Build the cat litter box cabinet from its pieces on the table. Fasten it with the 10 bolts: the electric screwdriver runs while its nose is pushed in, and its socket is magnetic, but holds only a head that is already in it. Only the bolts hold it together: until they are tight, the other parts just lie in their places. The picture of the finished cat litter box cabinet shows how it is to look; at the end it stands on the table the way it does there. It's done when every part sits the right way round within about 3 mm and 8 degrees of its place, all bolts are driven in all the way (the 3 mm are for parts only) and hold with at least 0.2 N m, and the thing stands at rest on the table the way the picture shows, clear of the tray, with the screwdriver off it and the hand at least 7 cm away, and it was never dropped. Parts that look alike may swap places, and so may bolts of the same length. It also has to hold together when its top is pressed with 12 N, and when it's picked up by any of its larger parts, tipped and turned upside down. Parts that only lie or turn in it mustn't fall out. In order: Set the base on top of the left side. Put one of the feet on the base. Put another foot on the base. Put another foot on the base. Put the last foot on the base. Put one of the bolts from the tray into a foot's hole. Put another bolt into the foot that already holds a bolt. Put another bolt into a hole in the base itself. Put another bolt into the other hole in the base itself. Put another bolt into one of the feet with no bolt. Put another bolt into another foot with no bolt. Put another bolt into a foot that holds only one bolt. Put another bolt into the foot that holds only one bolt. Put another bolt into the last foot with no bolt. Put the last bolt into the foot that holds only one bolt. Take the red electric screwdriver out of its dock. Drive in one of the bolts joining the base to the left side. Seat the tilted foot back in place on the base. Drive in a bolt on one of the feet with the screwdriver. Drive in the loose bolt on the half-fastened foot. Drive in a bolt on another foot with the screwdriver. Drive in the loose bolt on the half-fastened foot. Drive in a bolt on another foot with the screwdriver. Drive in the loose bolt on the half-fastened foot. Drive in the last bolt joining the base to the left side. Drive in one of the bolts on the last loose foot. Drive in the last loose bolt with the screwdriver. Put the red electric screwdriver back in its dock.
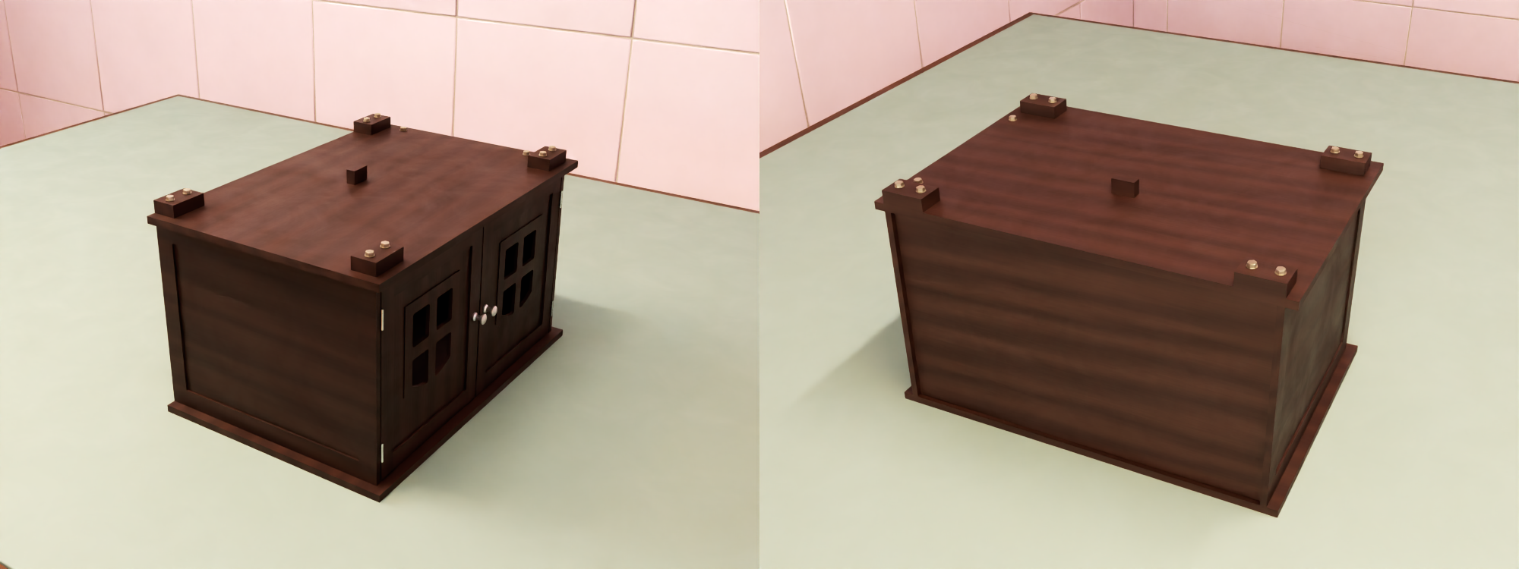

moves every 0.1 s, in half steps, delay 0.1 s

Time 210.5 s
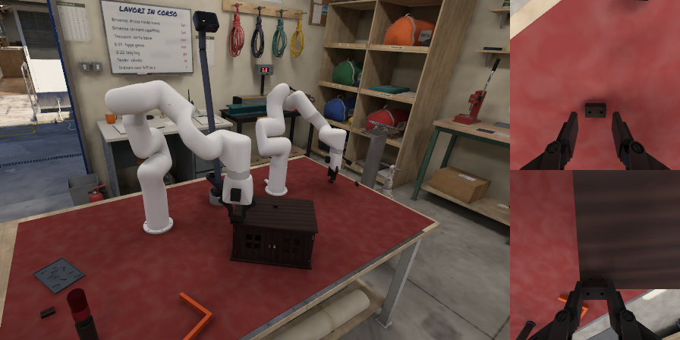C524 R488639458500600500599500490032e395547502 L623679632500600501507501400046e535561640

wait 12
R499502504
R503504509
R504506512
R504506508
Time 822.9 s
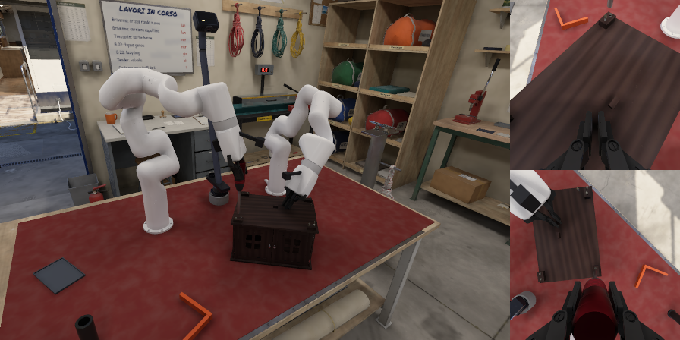C524 R490598460531595494479500402036e381551520 L535640482450580466445500583008e572556601

hold
hold
hold
hold
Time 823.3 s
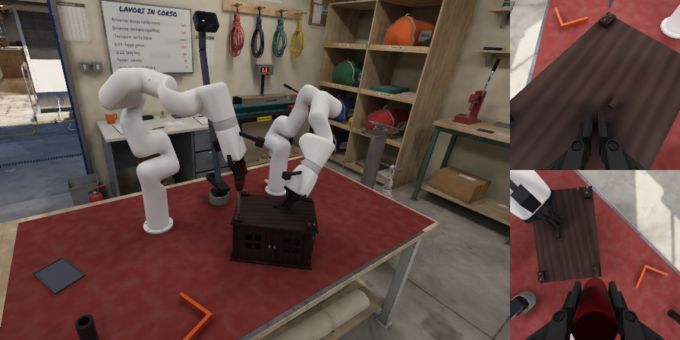C524 R490598460531595494479500402036e381551520 L535640482450580467445500583008e572556601

hold
hold
hold
hold
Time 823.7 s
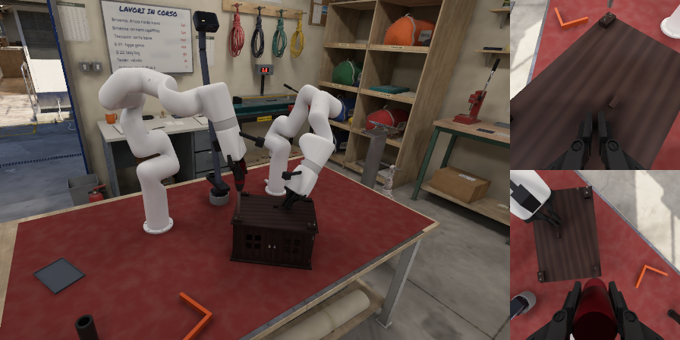C524 R490598460531595494479500402036e381551520 L535640482450580467445500583008e572556601

hold
Le486492488
hold
hold
hold
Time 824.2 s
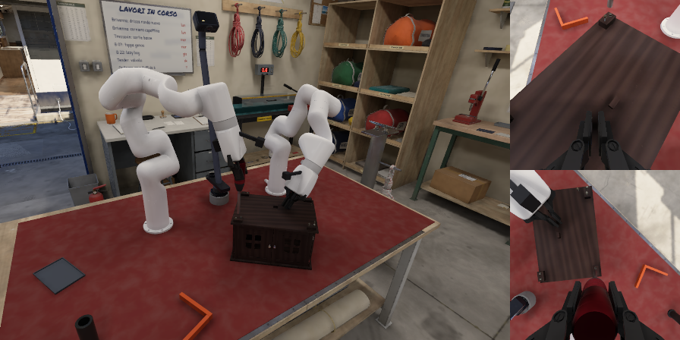C524 R490598460531595494479500402036e381551520 L535640482450580466445500583008e571555601

hold
hold
hold
hold
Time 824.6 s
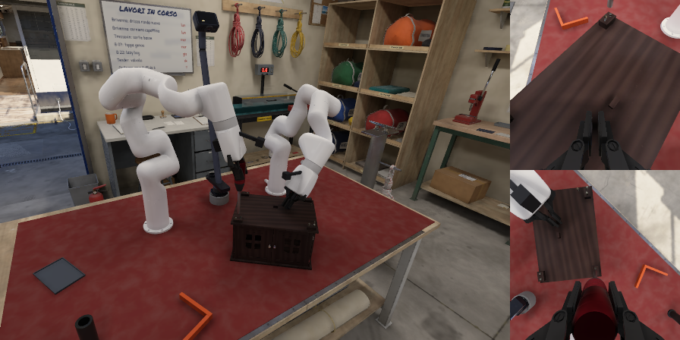C524 R490598460531595494479500402036e381551520 L535640482450580467445500583008e571555601

hold
hold
hold
hold
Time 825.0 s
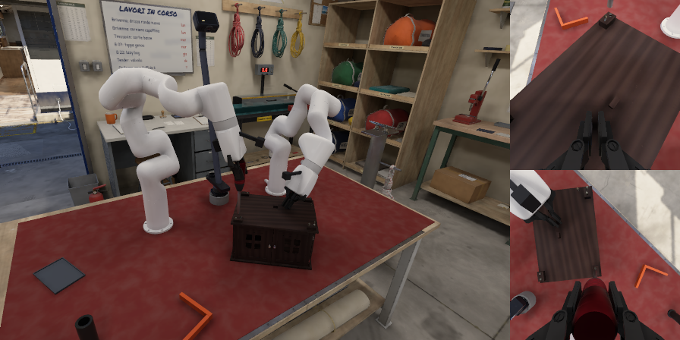C524 R490598460531595494479500402036e381551520 L535640482450580467445500583008e571555601

hold
hold
hold
hold
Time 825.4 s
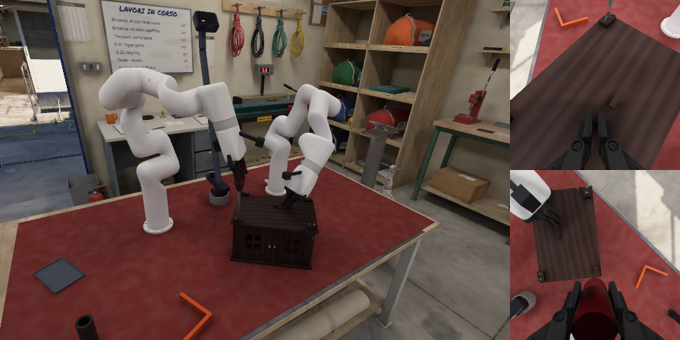C524 R490598460531595494479500402036e381551520 L535640482450580467445500583008e571555601

hold
hold
hold
hold
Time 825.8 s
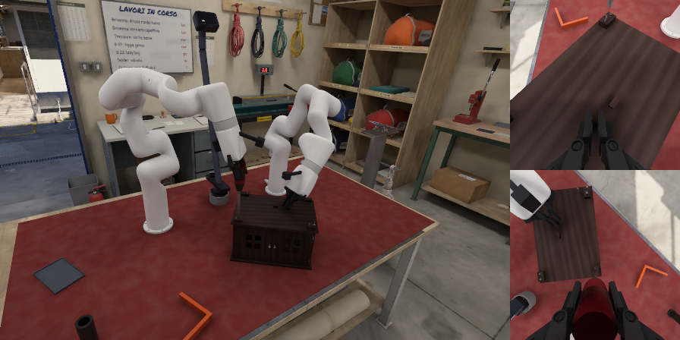C524 R490598460531595494479500402036e381551520 L535640482450580467445500583008e571555601

hold
hold
hold
hold
